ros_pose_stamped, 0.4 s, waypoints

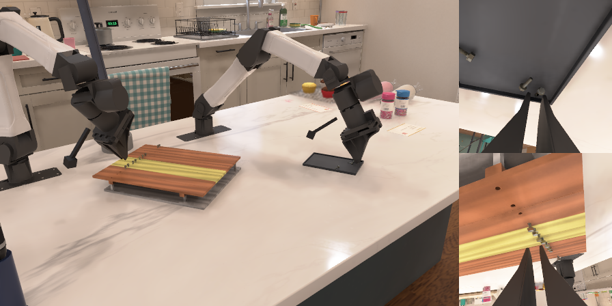R 258 -83 836, -22 61 -76, -93 -36 -1, 10. L 577 470 778, 46 20 -87, -40 92 0, 12. Camera 1176 -420 1209, -75 55 -37, 60 80 -3
right_pose: {position: {x: 0.2581, y: -0.0832, z: 0.8362}, orientation: {x: -0.775, y: 0.530, z: 0.281, w: 0.199}}
right_gripper: {position: 0.0097}
left_pose: {position: {x: 0.5774, y: 0.4698, z: 0.7781}, orientation: {x: -0.199, y: 0.946, z: 0.050, w: 0.252}}
left_gripper: {position: 0.0119}

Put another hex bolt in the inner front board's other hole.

right_pose: {position: {x: 0.2581, y: -0.0832, z: 0.8362}, orientation: {x: -0.774, y: 0.531, z: 0.281, w: 0.199}}
right_gripper: {position: 0.0100}
left_pose: {position: {x: 0.5777, y: 0.4702, z: 0.7770}, orientation: {x: -0.199, y: 0.946, z: 0.050, w: 0.252}}
left_gripper: {position: 0.0079}
